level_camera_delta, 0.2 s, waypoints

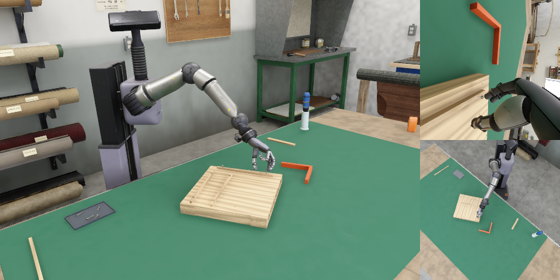R 173 577 1155, -13 81 -57, 99 11 -6, 39, tips 14 19 107, 19 69 107, 5 73 105, -8 34 52. Base. Camera 654, -2 37 93, 100 4 0

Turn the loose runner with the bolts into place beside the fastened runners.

R488496514522467505489t499501497i500495498m500494499r500500500 B500500500
